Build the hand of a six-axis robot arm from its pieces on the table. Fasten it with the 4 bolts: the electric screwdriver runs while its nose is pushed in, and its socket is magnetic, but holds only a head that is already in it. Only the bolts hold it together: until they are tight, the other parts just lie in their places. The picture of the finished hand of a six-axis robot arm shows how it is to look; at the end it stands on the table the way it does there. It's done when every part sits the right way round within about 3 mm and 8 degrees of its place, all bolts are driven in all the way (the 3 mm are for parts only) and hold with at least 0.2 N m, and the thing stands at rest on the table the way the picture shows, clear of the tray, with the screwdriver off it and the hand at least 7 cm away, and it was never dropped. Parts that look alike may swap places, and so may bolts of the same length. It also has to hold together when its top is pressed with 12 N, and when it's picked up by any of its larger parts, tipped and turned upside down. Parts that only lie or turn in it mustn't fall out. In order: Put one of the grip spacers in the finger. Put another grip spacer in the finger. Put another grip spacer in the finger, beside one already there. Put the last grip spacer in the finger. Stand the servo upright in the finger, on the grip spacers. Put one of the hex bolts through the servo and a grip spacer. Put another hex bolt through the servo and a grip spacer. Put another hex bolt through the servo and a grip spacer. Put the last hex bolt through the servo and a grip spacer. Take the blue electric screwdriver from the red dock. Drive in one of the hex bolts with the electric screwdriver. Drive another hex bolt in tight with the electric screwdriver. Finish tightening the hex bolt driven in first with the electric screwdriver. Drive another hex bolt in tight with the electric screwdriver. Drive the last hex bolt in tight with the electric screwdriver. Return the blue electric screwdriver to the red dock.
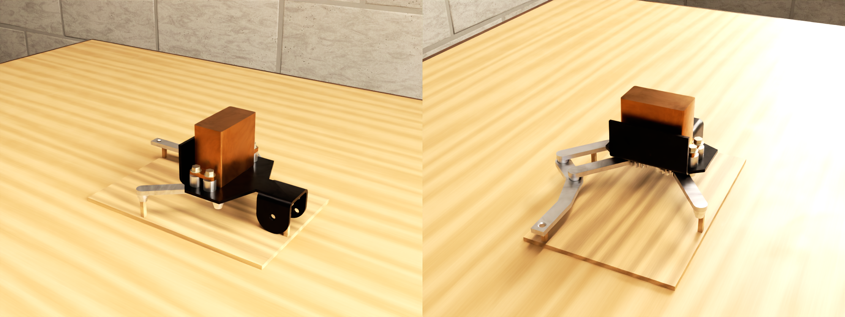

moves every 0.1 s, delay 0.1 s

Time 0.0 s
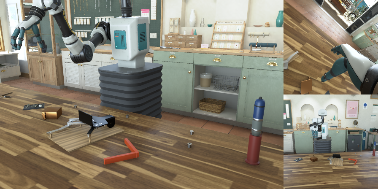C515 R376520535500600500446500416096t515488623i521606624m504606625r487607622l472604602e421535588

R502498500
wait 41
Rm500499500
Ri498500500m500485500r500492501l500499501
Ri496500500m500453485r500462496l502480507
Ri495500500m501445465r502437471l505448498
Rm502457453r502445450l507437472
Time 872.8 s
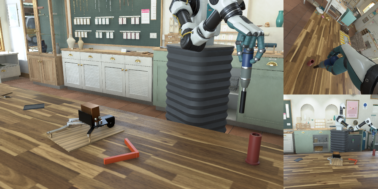C515 R588524454500600500568500426023t515527624i524564625m505566625r490543556l478542550e560513539

hold
R501497502
hold
hold
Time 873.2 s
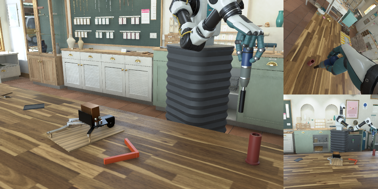C515 R588524455500600501568500427023t515527624i524564625m505566625r490543556l478542550e559513539

hold
hold
hold
B500500499
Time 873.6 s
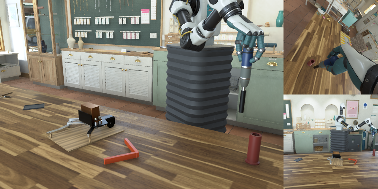C515 R588524455500600501568500427023t515527624i524564625m505566625r490543556l478542550e559513539

B500500493
B501499483
B501498471
B502498460
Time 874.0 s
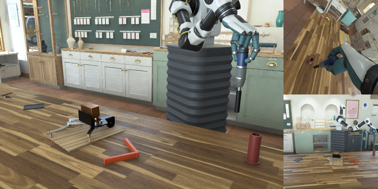C515 R580524455500600501565500424023t515527624i524564625m505566625r490543556l478542550e555513540

B502498450
R500497502 B502497441
B503497433
Ri497484494 B503497427
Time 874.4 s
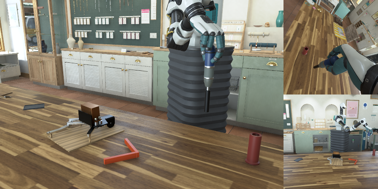C515 R549524458500600501551500414023t515527624i524564625m505566625r490543556l478542550e539513547

Rt503529490 B503496423
B503496419
B503496418
B503496420
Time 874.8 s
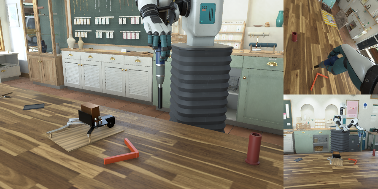C515 R508524471501600500530500405024t515527625i523564625m505566625r490543556l478542550e519513560

Ri498485495 B503496424
B503496427
B503497434
B503497442
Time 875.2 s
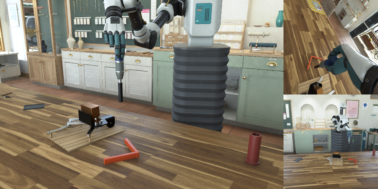C515 R474524491501600500509500400024t515526625i523564625m505566625r490543556l478542550e504513575

B502498450
B501498460
B501499471
B501499484
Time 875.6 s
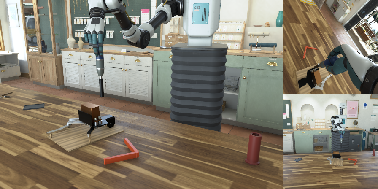C515 R457524506501600500497500400024t515526625i523564625m505566625r490543556l478542550e497513585

Rt503530489
hold
hold
hold
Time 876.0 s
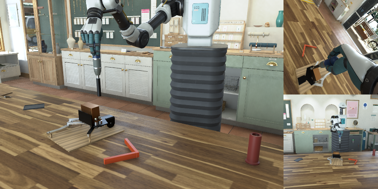C515 R456524507501600500496500400023t515527625i523564625m505566625r490543556l478542550e497513586

hold
hold
hold
hold
hold
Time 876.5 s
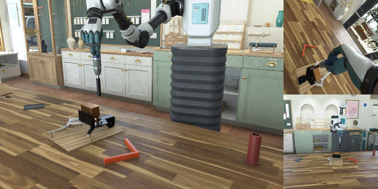C515 R456524507501600500496500400023t515527625i523564625m505566625r490543556l478542550e497513586

hold
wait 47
R503503499
R505513495
R506524494
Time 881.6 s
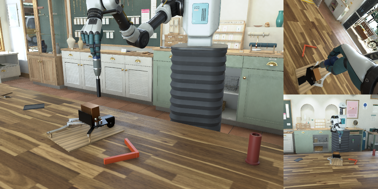C515 R457527506501600500496500400023t515527625i523564625m505566625r490543556l478542550e498514586

R505530497501500500500
R502531501t502530490
R499527503500500500500t502530489
R498521503
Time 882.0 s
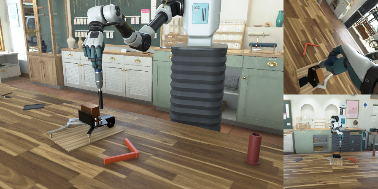C515 R457540505501600501496501400023t514527625i523564625m505566625r490543556l478542550e500519589

R498516504
R499510504
hold
hold
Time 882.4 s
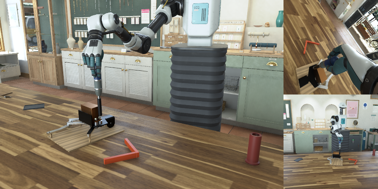C515 R456546506501600501496501400023t514527624i523564625m505566625r490543556l478542550e500521591

hold
hold
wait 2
Rt504530490
hold
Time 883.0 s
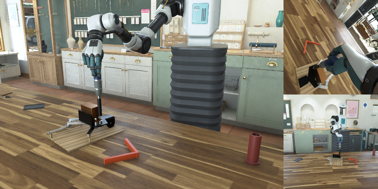C515 R456546506501600501496501400023t514527624i523564625m505566625r490543556l478542550e500521591

hold
Rt504530489
hold
Rt503530489m500485494
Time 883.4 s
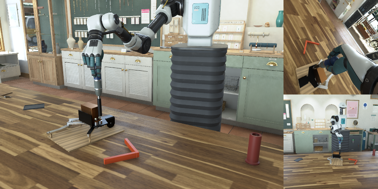C515 R456546506501600501496501400023t514527625i523564625m505566625r490543556l478542550e500521591

hold
hold
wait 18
R502498501
R501500501
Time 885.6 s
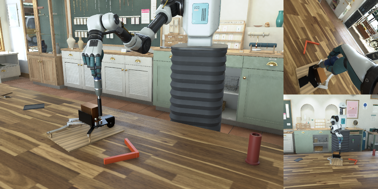C515 R456546506501600501496501400023t514527625i523564625m505566625r490543556l478542550e500521591

R500502502
R500502502500501500500
R501502501
R502502501
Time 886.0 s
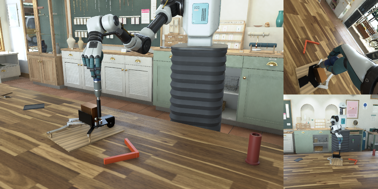C515 R456547506501600501495501400023t514527625i523564625m505566625r490543556l478542550e500522591

R503504501
R502505501
R502502500
hold
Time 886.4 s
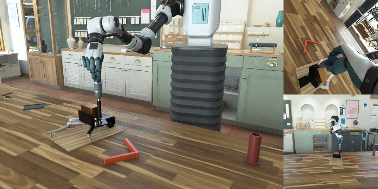C515 R456549506501600501495501400023t514527625i523564625m505566625r490543556l478542550e500522591

hold
hold
hold
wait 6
R501500502
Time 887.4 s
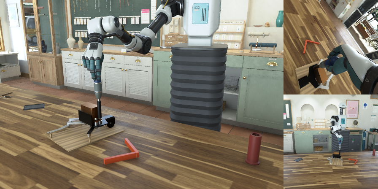C515 R456549506501600501495501400023t514527625i523564625m505566625r490543556l478542550e500522591

R501499502
R501498502
R501498501
hold
hold
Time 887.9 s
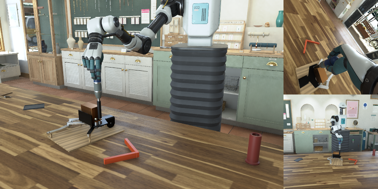C515 R456549506501600501495501400023t514527625i523564625m505566625r490543556l478542550e500522591

hold
hold
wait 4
R501499501
R501503501
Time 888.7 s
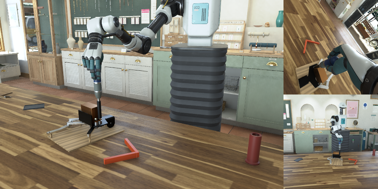C515 R456549506501600501495501400023t514527625i523564625m505566625r490543556l478542550e500522591

R502506501
R502506501
hold
R501504501
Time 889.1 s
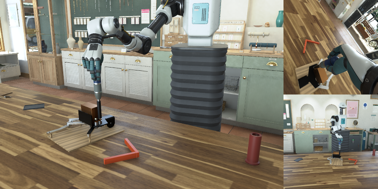C515 R456550506501600500495500400023t514527625i523564625m505566625r490543556l478542550e500522591

hold
R502504502
R502504502t505529489
hold
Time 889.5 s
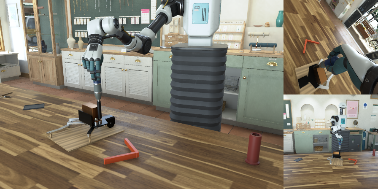C515 R456550506501600500495500400023t513527624i523564625m505566625r490543556l478542550e500522591

hold
R501504501
hold
hold
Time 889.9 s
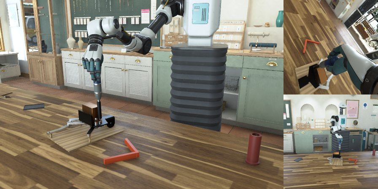C515 R455550506501600500495500400023t514527624i523564625m505566625r490543556l478542550e500522591

hold
hold
hold
R502500502
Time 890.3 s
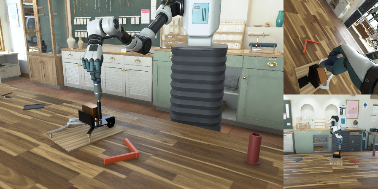C515 R455550506501600500495500400023t514527624i523564625m505566625r490543556l478542550e500522591

R502497502
R501497501t505530489
R501498501
hold
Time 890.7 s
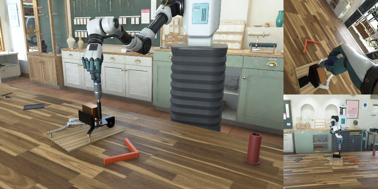C515 R455550506501600501495501400023t515527624i523564625m505566625r490543556l478542550e500522591

hold
Rt502530489
Rm501486494
hold
hold
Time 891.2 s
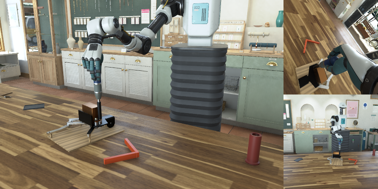C515 R455550506501600501495501400023t516526624i523564625m506566625r490543556l478542550e500522592

hold
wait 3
R502501501
R502505501
R502507501
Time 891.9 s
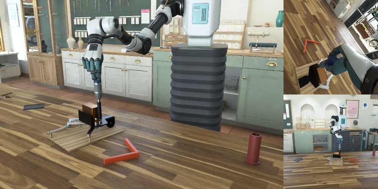C515 R456550506501600501495501400024t516526624i523564625m507566625r490543556l478542550e500523592

hold
R502501501
R502497501
R502496501
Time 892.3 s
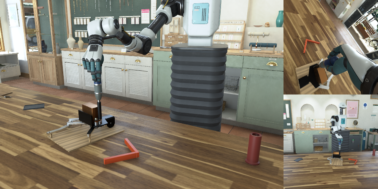C515 R456550506501600501495501400024t515526624i523564625m507566625r490543556l478542550e500523592

hold
hold
hold
hold
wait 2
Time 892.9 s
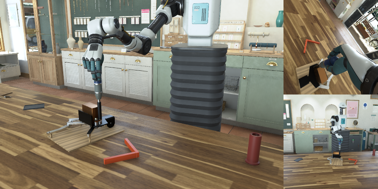C515 R456550506501600501495501400024t515526624i523564625m507566625r490543556l478542550e500523592

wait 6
R501496500
R501491500
R502484499
R503475497
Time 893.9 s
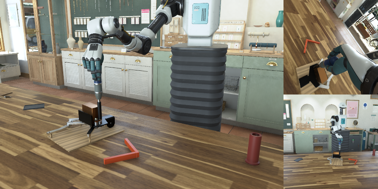C515 R456548506501600501495501400024t515526624i523564625m507566625r490543556l478542550e500522591

R504470497
R504465497
R500464499
R494470505
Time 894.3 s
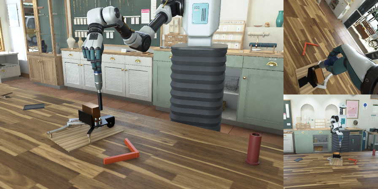C515 R456535505501600501495501400024t515526624i523564625m507566625r490543556l478542550e499517587

R486480513
R478490519
R472496523
R469498525
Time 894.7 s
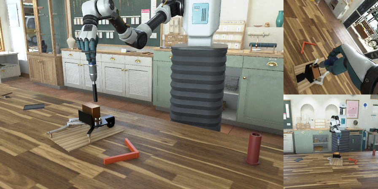C515 R447531511501600501495501400024t515526624i523564625m507566625r490543556l478542550e492514591

R469498524
R470498523
R474502520
R484510513i499486495m498485494
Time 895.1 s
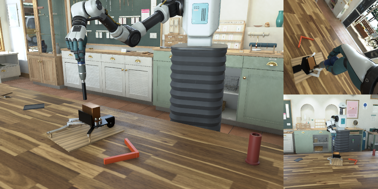C515 R434532521501600501495501400024t515526624i523564625m507566625r490543556l478542550e484511598

R494519507
R501523501
R503521499m500485494
R505517498
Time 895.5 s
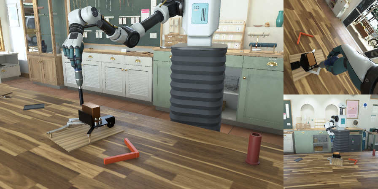C515 R432542522501600501495501400023t515527624i524563625m505566625r490543556l478542550e485514600

R505510499i497486495
R503504501
hold
hold
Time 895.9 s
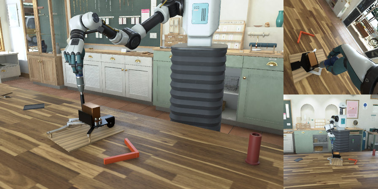C515 R433546521501600501495501400023t515527624i524564625m506566625r490543556l478542550e485515601

hold
hold
hold
hold
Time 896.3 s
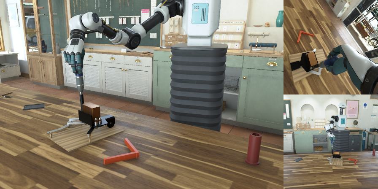C515 R433546521501600501495501400023t515527624i524564625m506566625r490543556l478542550e485515601

hold
hold
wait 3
Rt504530490
hold
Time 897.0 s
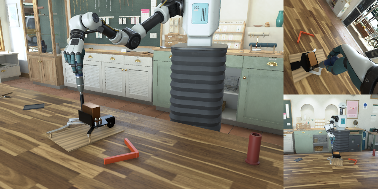C515 R433545521501600501495501400023t515527624i524564625m506566625r490543556l478542550e485515601

hold
Rt503530489
hold
hold
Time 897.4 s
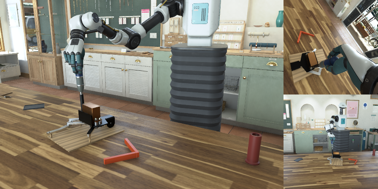C515 R433545521501600501495501400023t516527625i524564625m506566625r490543556l478542550e485515601

hold
hold
hold
hold
Rt502530489
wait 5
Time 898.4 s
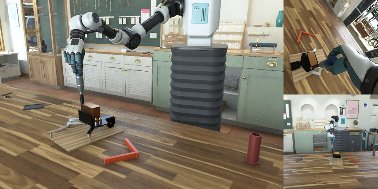C515 R433545521501600501495501400023t515527625i524564625m506566625r490543556l478542550e485515601

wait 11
R503497500t502530489
R504498500500500501500
R505499501500500502500
R504500501499500502500
R503501501499500502500
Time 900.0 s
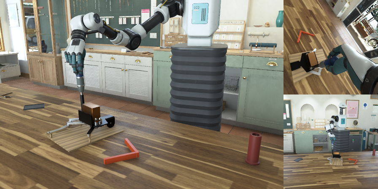C515 R434546521499600501495501400023t515527625i524564625m506566625r490543556l478542550e486517601

R503501501
R502501500
R502501500
R502502500
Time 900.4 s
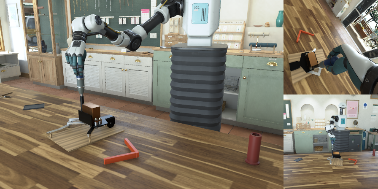C515 R434547521498600500495500400023t515527625i524564625m506566625r490543556l478542550e487518602

R503504501
R502505501
hold
hold
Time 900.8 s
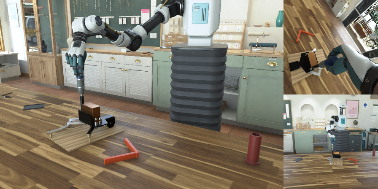C515 R434549521498600500495500400023t514527625i524564625m506566625r490543556l478542550e487518602

R502500501
hold
hold
hold
Rt504530489
